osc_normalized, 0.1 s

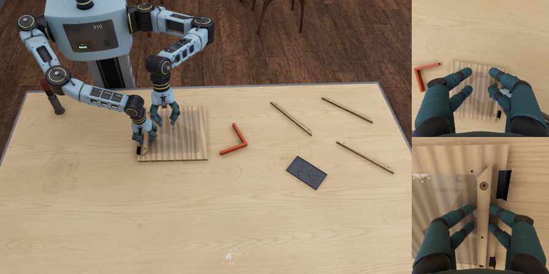R 442 160 790, 0 8 -100, -13 -99 -8, 25, tips 19 -20 131, 19 22 131, -19 21 131, -19 -19 131. L 542 256 1020, 31 0 -95, 0 -100 0, 27, tips 19 22 131, 19 -22 131, -19 -22 131, -19 22 131. Base. Camera 1338 253 1995, -57 11 -81, 18 98 1

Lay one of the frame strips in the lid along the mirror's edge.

[-0.002, -0.008, -0.001, 0.000, 0.000, 0.000, 0.58, 0.000, 0.000, 0.000, 0.000, -0.006, 0.001, 0.000, 0.000, 0.000, 0.000, 0.000, 0.000, 0.000, 0.000, 0.000, 0.000, 0.000, 0.000, 0.51, 0.000, 0.000, 0.000, 0.000, 0.000, 0.000, 0.000, 0.000, 0.000, 0.000, 0.000, 0.000, 0.000, 0.000, 0.000]
